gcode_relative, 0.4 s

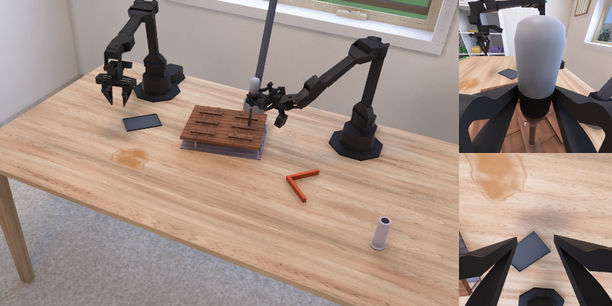R 448 -396 156, 0 0 -100, 19 -98 0, 48. L 231 69 209, -19 -96 -22, -98 20 -2, 36. Camera 1721 614 1085, -74 -31 -59, -42 91 4

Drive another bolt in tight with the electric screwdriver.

T1 G91 G1 X0.0 Y0.0 Z0.0 A0.0 B0.0 C0.0 S48.0
T2 G91 G1 X-29.2 Y-12.3 Z20.2 A0.7 B-0.1 C-4.1 S26.0
